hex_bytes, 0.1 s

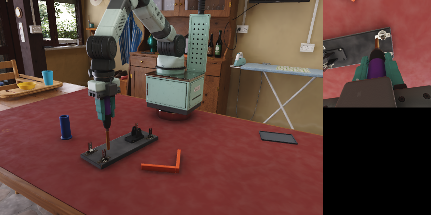R -182 293 755, 1 100 0, -64 1 -77, 30. Camera 1240, 1 33 94, 100 -2 0

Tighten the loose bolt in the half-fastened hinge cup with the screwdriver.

80380080E800800800FEC
